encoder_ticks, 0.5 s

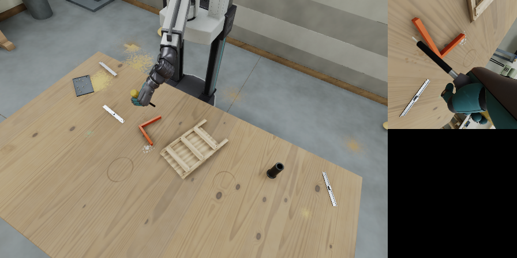R joints -22 79 54 -47 -53 -27, 666 86 146, 30 -84 -45, 72 51 -48, 0, tips 36 65 101, 19 31 73, 5 29 74, -8 26 68, -20 27 68. Torso joints 660. Base. Camera 1124 621 943, -50 -21 -84, -49 87 7
1800,2950,54,1512,1440,1736,0,36,65,101,19,31,73,5,29,74,-8,26,68,-20,27,68,660,0,0,2048

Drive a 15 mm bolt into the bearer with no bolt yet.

1664,2936,71,1375,1446,1884,0,35,67,100,19,30,68,5,29,74,-9,27,59,-18,28,54,660,0,0,2048
